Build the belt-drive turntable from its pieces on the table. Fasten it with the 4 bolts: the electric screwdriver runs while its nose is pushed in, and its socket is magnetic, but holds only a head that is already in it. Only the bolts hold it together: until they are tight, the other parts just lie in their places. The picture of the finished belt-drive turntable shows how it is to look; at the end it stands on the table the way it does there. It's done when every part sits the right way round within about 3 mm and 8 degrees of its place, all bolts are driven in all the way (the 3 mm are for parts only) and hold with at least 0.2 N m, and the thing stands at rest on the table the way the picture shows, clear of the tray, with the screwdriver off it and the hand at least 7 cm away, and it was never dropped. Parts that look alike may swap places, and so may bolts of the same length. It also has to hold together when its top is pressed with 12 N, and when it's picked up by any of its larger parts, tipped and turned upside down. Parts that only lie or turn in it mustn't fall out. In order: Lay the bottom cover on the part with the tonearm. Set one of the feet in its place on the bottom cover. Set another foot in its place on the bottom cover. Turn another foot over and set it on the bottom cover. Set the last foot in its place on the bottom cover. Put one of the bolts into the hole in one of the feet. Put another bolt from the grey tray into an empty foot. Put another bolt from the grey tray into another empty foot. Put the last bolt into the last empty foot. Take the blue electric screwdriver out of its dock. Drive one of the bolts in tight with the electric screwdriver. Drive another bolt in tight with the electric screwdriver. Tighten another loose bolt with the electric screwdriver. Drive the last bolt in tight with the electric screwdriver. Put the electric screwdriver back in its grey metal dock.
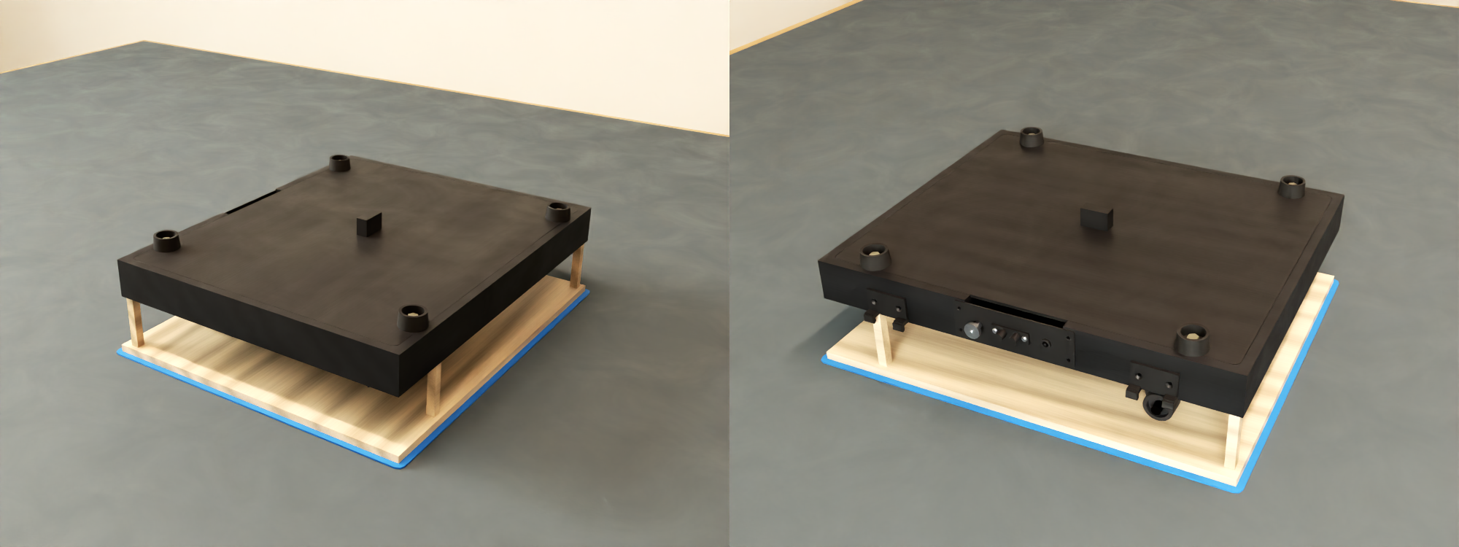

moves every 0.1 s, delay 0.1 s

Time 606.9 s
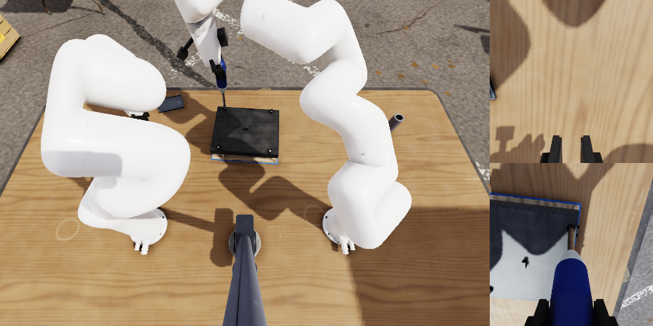C563 R479634403524597501496500600037e541586332 L408663379500600501510501400016e461571291 E500563

R501505499
R501505499
R501505500
R501506500
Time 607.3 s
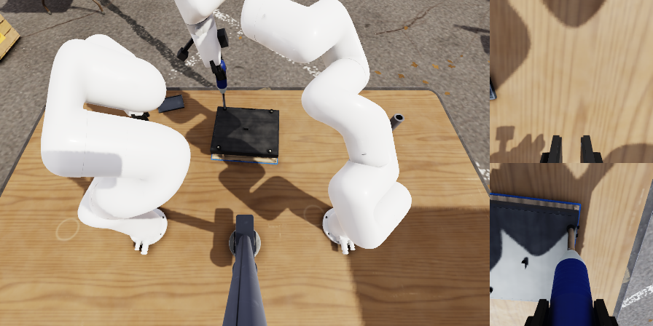C563 R479634403524597502496499600037e541585331 L408663379500600501510501400016e461571291 E500563

R501506500
R500507500
hold
R499507500
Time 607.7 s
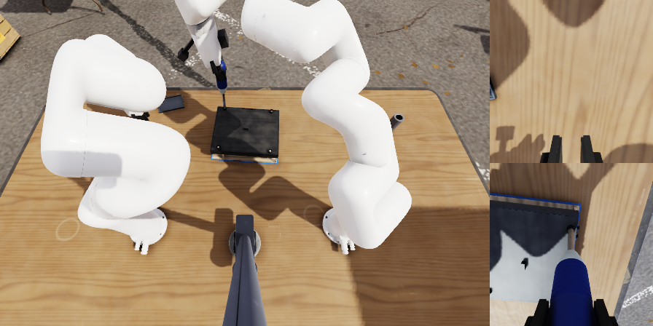C563 R479635403524597501496500600037e541585332 L408663379500600501510501400016e461571291 E500563

hold
hold
R500507499
hold
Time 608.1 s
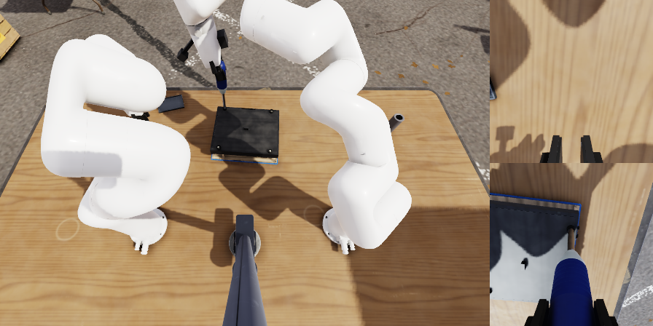C563 R479635403524597501496500600037e541586332 L408663379500600501510501400016e461571291 E500563

R501507499
R501508500500500500500
hold
hold
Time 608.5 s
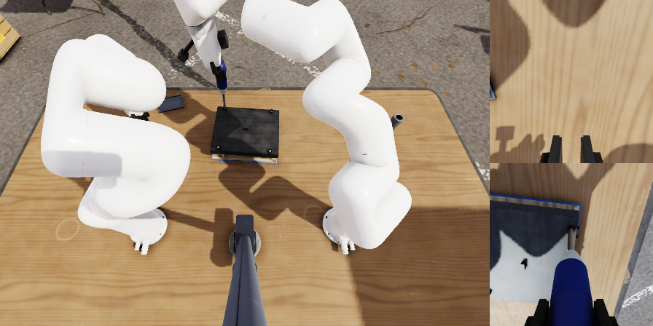C563 R479635403524597502496499600037e542584331 L408663379500600501510501400016e461571291 E500563

hold
hold
hold
hold
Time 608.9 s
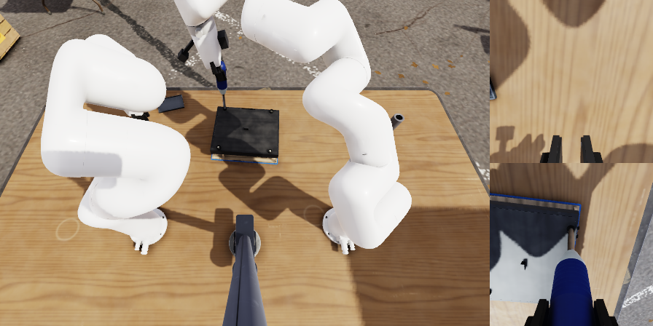C563 R479635403524597502496499600037e542585331 L408663379500600501510501400016e461571291 E500563

hold
R500507500
hold
R500507500
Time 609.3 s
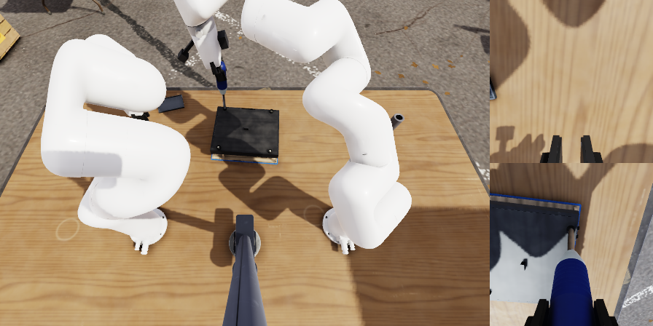C563 R479635403524597502496499600037e542585331 L408663379500600501510501400016e461571291 E500563

hold
R500507500
hold
R500507500
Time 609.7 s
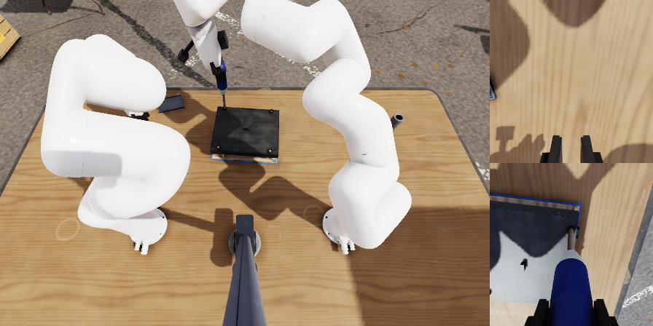C563 R479635403524597502496499600037e541585331 L408663379500600501510501400016e461571291 E500563

hold
R500508500
hold
hold
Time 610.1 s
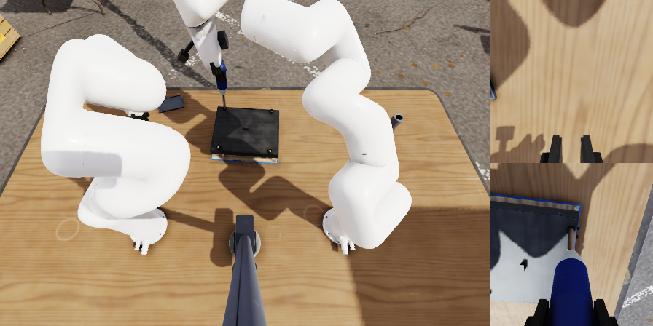C563 R479636403524597502496499600037e541585331 L408663379500600501510501400016e461571291 E500563

hold
hold
hold
hold
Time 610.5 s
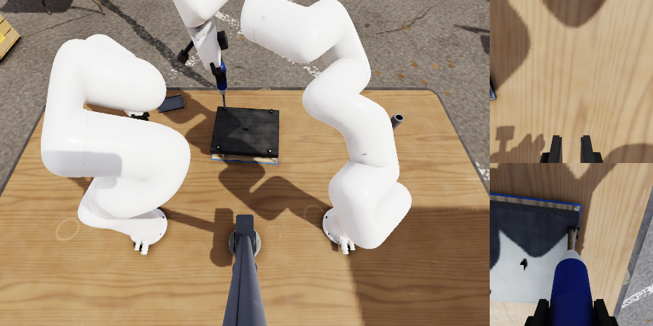C563 R479636403524597502495499600037e541585331 L408663379500600501510501400016e461571291 E500563

hold
hold
hold
R500505500
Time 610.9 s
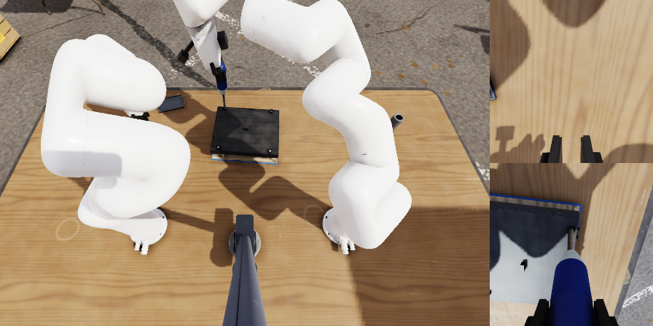C563 R479636403524597502496499600037e541585331 L408663379500600501510501400016e461571291 E500563

R500502500
R500496500
R500491500
R500487495
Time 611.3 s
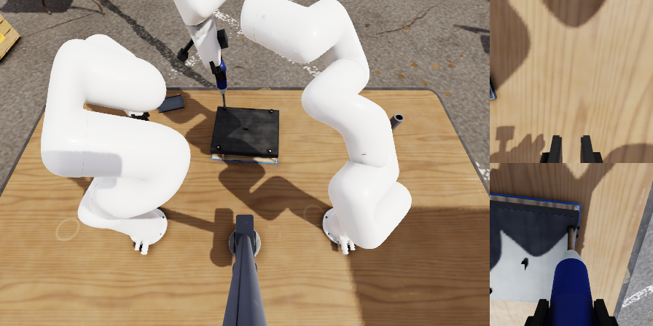C563 R479635403524597502496499600037e541585331 L408663379500600501510501400016e461571291 E500563

R499481488
R499483476
R500490468
R500494459
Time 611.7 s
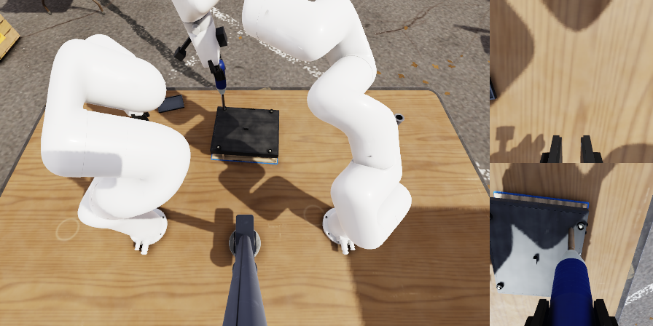C563 R479630396524597502496499600037e542581329 L408663379500600501510501400016e461571291 E500563

R498495454
R498497452
R499498452
R499497455
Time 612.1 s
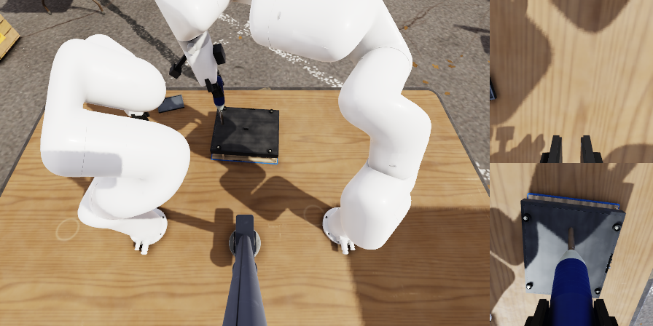C563 R479629376524597502496499600037e550570318 L408663379500600501510501400016e461571291 E500563

R498499456
R498501464
R499502475
R500502485
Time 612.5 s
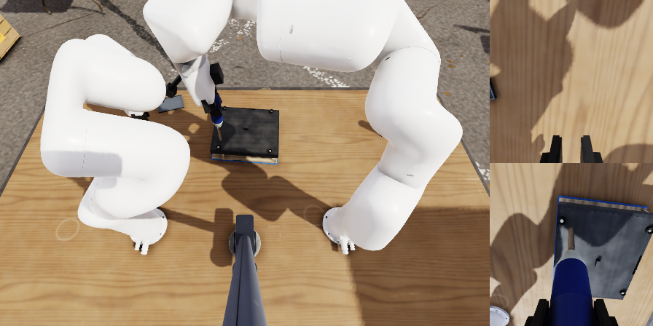C563 R478629360524597502496499600037e556564309 L408663379500600501510501400016e461571291 E500563

R499501493
hold
R500499500
hold
hold
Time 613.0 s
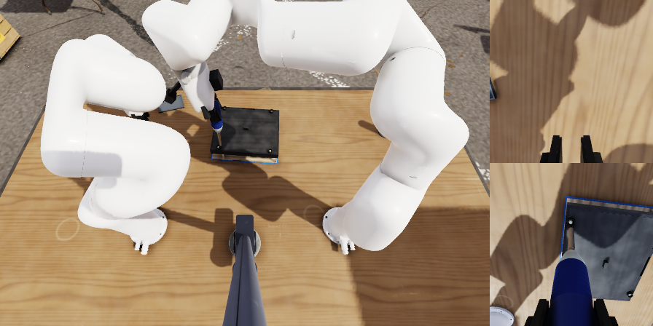C563 R478630357524597502496499600037e557563307 L408663379500600501510501400016e461571291 E500563

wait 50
R499499500
R497500499
R495502498
R495503498
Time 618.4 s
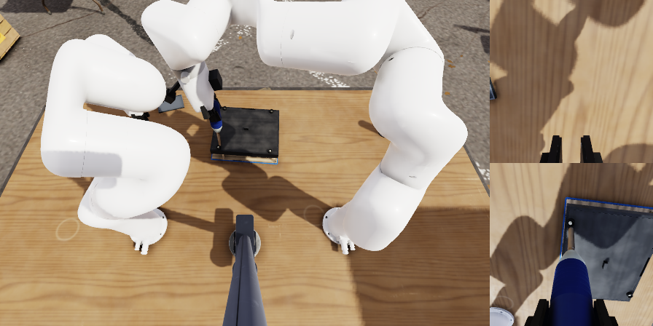C563 R477630357524597502496499600037e557563307 L408663379500600501510501400016e461571291 E500563

R496503499
R497502500
R498502500
R499501500
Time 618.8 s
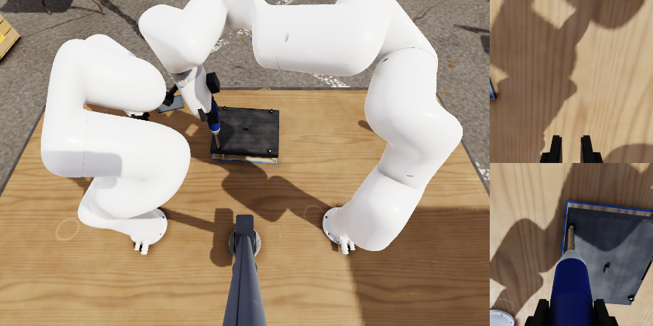C563 R476632356524597502496499600037e555564308 L408663379500600501510501400016e461571291 E500563

R499501500
R500501501
R500501500
R501501500
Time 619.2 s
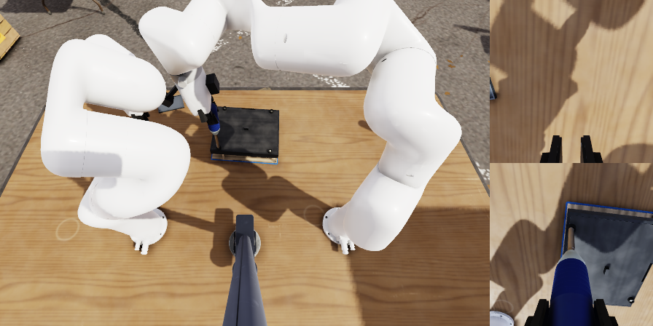C563 R475633356524597502496499600037e555564308 L408663379500600501510501400016e461571291 E500563

R500501500
hold
R500500500
hold
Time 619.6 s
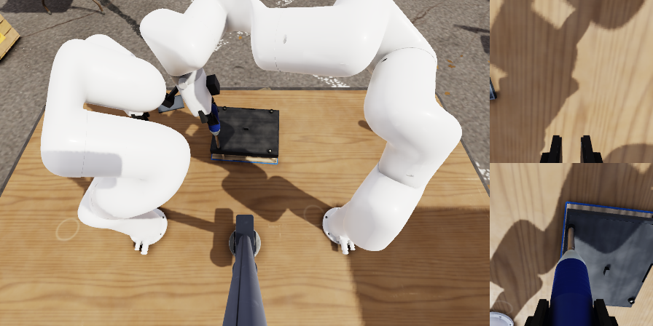C563 R475633356524597502496499600037e555564308 L408663379500600501510501400016e461571291 E500563

R501500500
hold
R501499501
hold
hold
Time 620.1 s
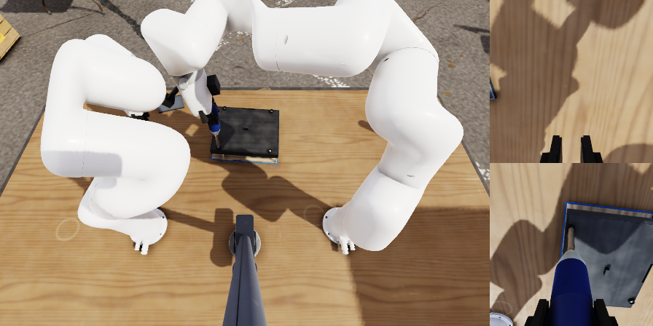C563 R476633356524597502496499600037e556564308 L408663379500600501510501400016e461571291 E500563

hold
hold
hold
R500499500500500499500
hold
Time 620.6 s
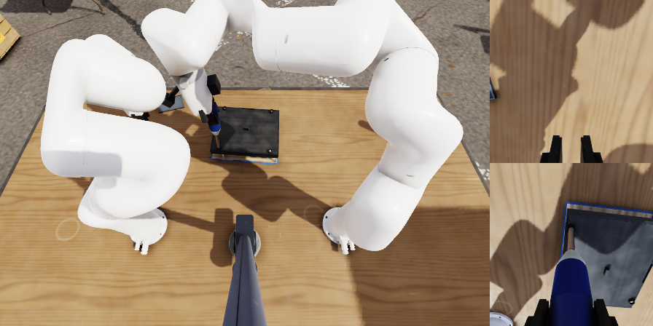C563 R476633357524597501496499600037e555564308 L408663379500600501510501400016e461571291 E500563

hold
hold
R500500500
R500503500
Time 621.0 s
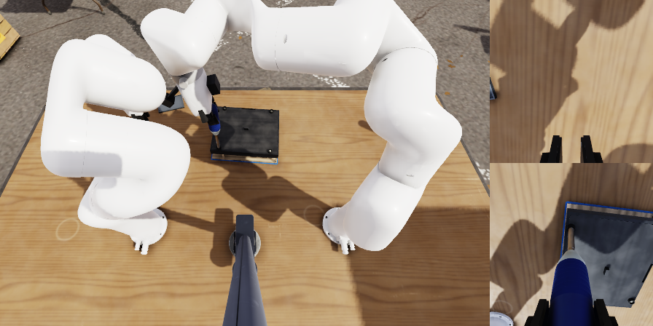C563 R476633357524597501496499600037e555564308 L408663379500600501510501400016e461571291 E500563

R501506500
R501508500
R501507501
hold
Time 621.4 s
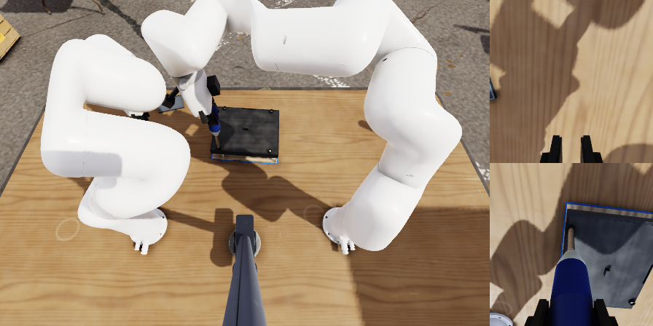C563 R475634357524597501496500600037e555564308 L408663379500600501510501400016e461571291 E500563

R501507500
hold
R500507499
R501507499
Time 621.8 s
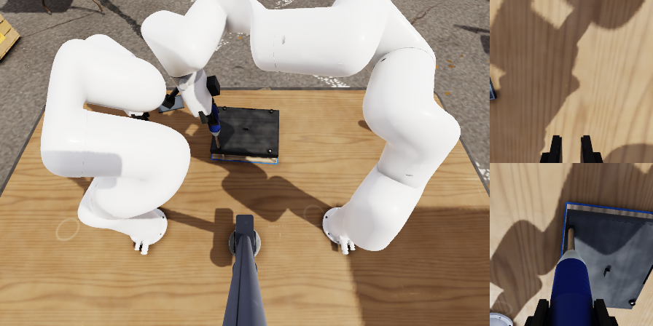C563 R475635357524597501496500600037e555564309 L408663379500600501510501400016e461571291 E500563

R501508499
hold
R502508500
hold
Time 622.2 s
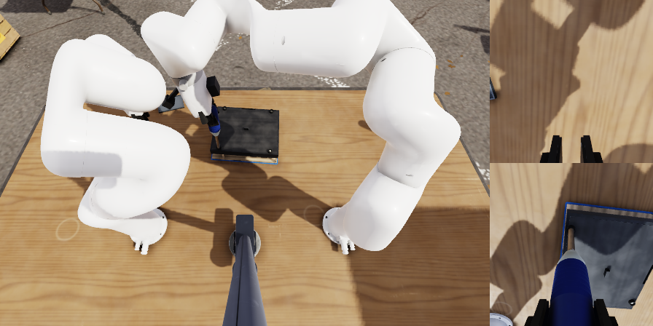C563 R475635356524597502496499600037e555564309 L408663379500600501510501400016e461571291 E500563

hold
hold
R501508500
hold
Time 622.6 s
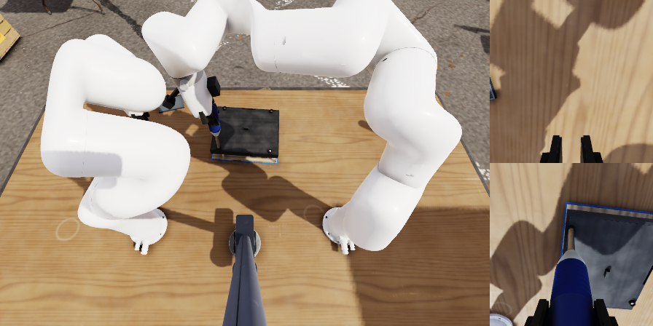C563 R476635357524597502496499600037e555564308 L408663379500600501510501400016e461571291 E500563

R501508500
R501508500
hold
hold
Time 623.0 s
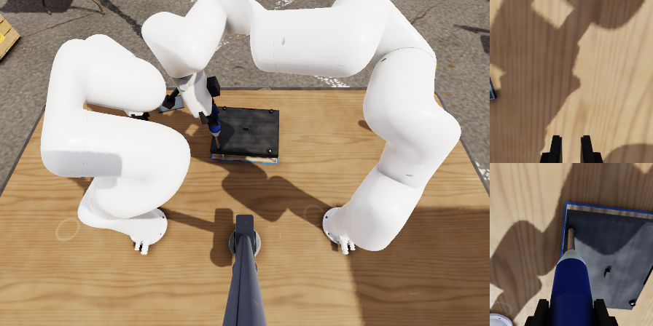C563 R475635357524597501496500600037e555564309 L408663379500600501510501400016e461571291 E500563

R501508500
hold
hold
hold
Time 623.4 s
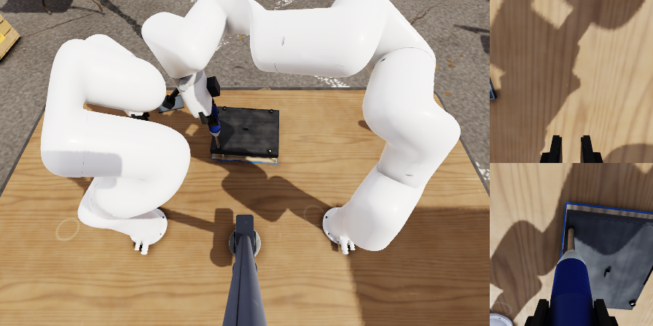C563 R475635357524597501496500600037e555564309 L408663379500600501510501400016e461571291 E500563

R501508500
hold
hold
R501508500
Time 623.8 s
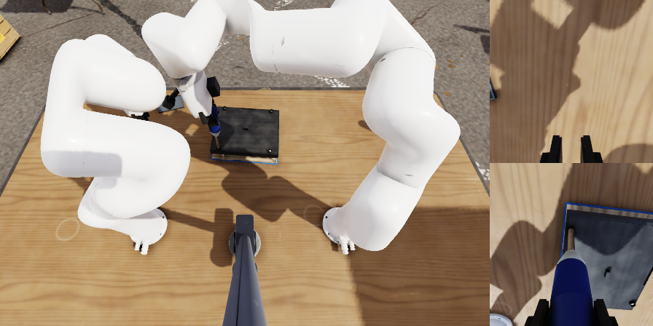C563 R475635357524597501496500600037e555564309 L408663379500600501510501400016e461571291 E500563

hold
R501508500
hold
R501508500
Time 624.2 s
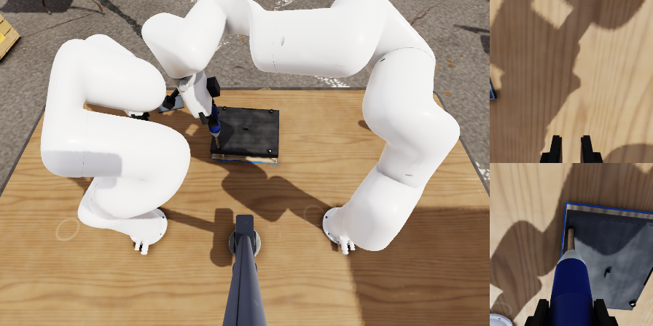C563 R475636357524597501496500600037e555564309 L408663379500600501510501400016e461571291 E500563

hold
hold
hold
hold
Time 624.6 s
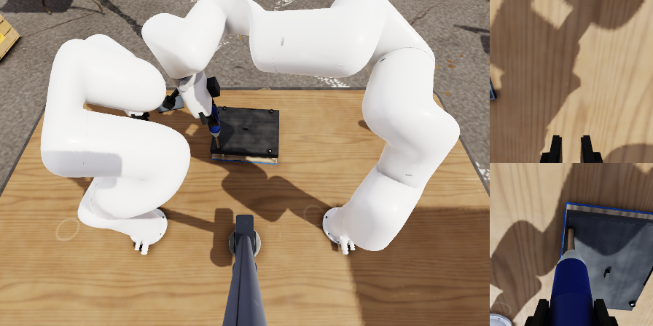C563 R475636357524597501495500600037e555564309 L408663379500600501510501400016e461571291 E500563

hold
Re505500506
hold
R501508500
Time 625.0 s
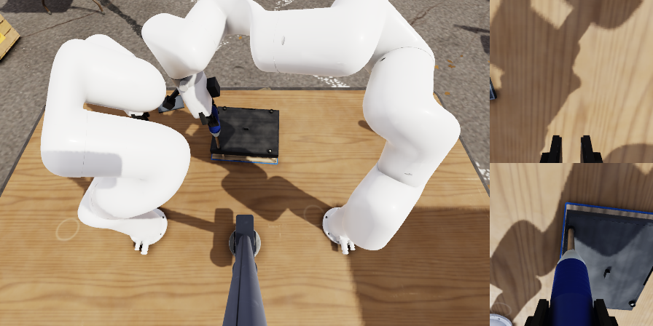C563 R475636357524597502496499600037e555564309 L408663379500600501510501400016e461571291 E500563

hold
hold
hold
hold
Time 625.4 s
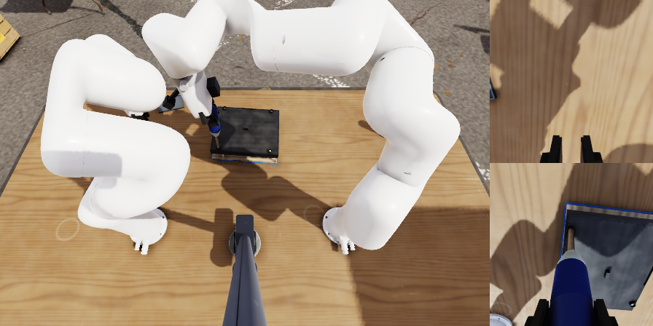C563 R475636357524597501496500600037e555564310 L408663379500600501510501400016e461571291 E500563

hold
hold
hold
hold
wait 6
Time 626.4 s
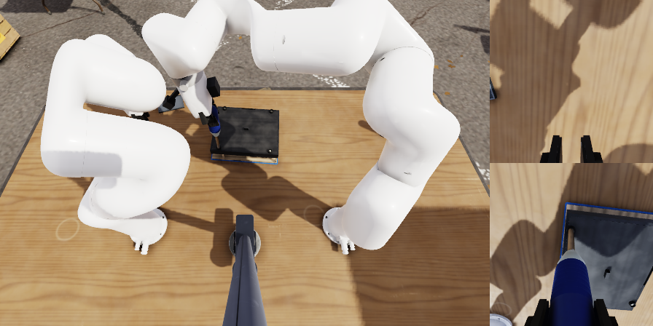C563 R475636357524597501496500600037e555564310 L408663379500600501510501400016e461571291 E500563

hold
Re504500504
hold
R501507499
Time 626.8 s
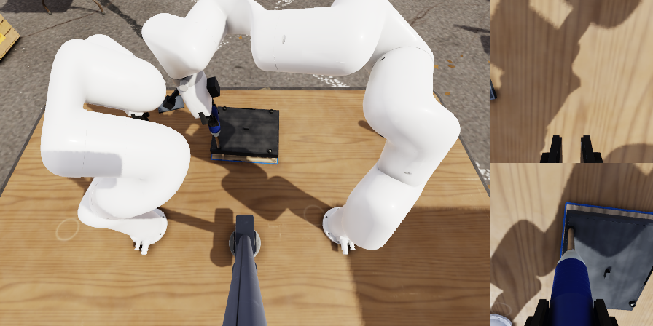C563 R475636357524597501496500600037e555564310 L408663379500600501510501400016e461571291 E500563

R501505499
R501500499
R501493499
R505488499
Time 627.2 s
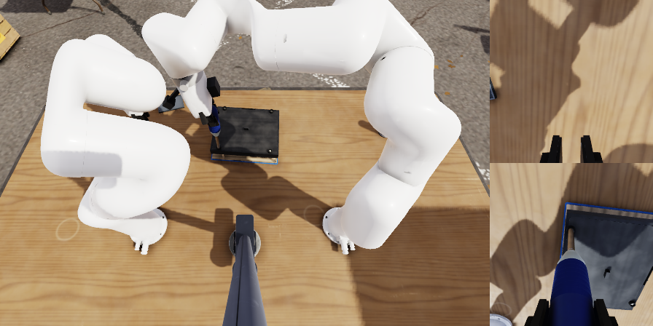C563 R475635357524597502496499600037e556564310 L408663379500600501510501400016e461571291 E500563

R512483499
R521483499
R530491499
R538494499
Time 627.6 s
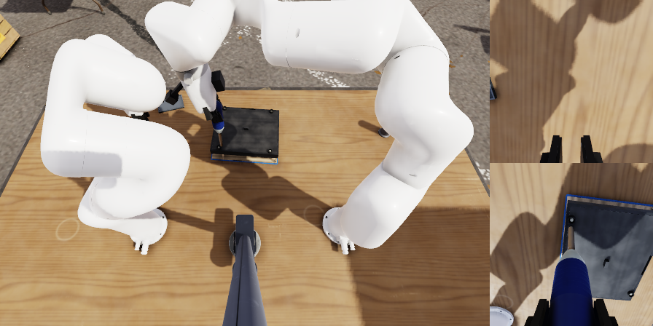C563 R481630356525597501496499600037e559562307 L408663379500600501510501400016e461571291 E500563

R546496497
R551499496
R550499497
R547499497
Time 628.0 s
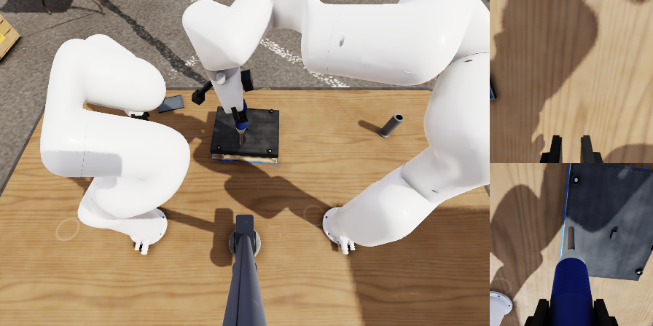C563 R499629355524597502496499600037e572557295 L408663379500600501510501400016e461571291 E500563

R545499496
R540500496
R533500497
R523500498
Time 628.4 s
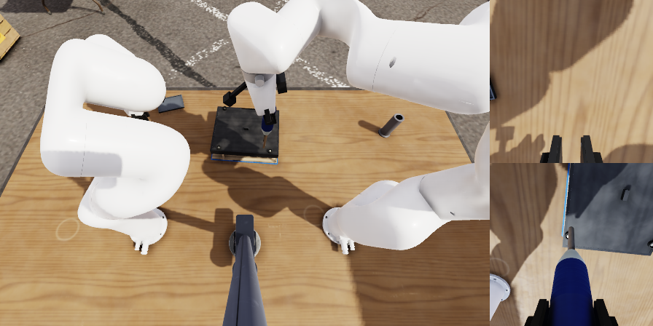C563 R519629354524597502496499600037e582557282 L408663379500600501510501400016e461571291 E500563

R511500499
R504500500
hold
hold
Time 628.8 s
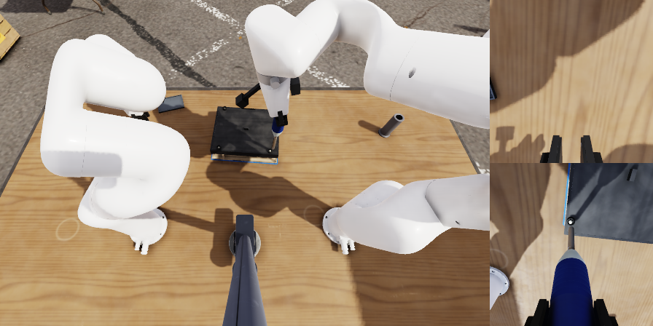C563 R525630353525597502496499600037e585557278 L408663379500600501510501400016e461571291 E500563

hold
hold
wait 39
R498499500
R495500499
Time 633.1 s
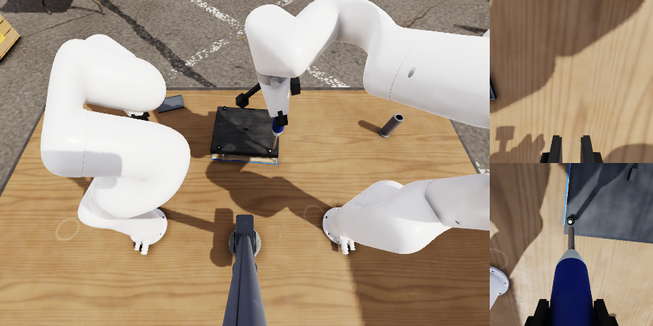C563 R525630353525597502496499600037e585557278 L408663379500600501510501400016e461571291 E500563

R494501499
R495502499
R498503500
R499503499
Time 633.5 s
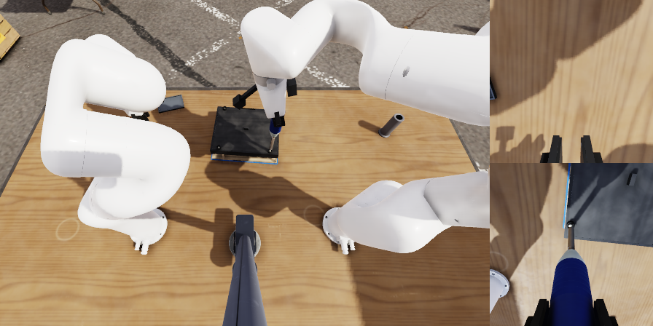C563 R523631353525597502496499600037e584557279 L408663379500600501510501400016e461571291 E500563

R500503500
R499502500
hold
R500501500
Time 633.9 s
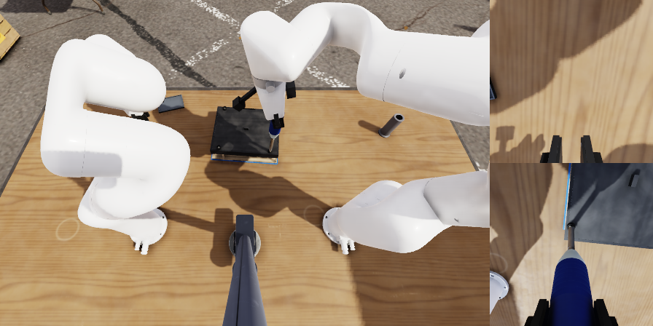C563 R523633353525597501496499600037e584557279 L408663379500600501510501400016e461571291 E500563

R500501500
R500501500
R500501500
hold
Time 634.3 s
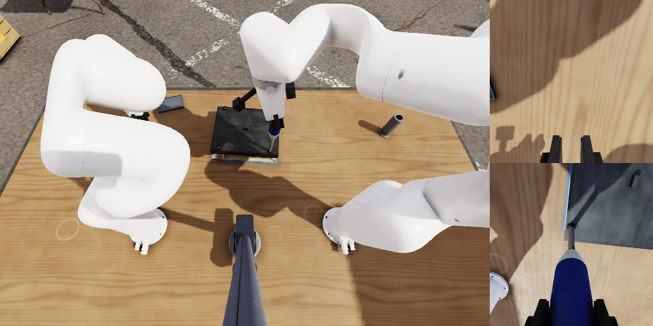C563 R523633353525597501496500600037e584557279 L408663379500600501510501400016e461571291 E500563

R500502500
hold
hold
R500502500
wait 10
R500503500
R501504500
R501505500
R501505501
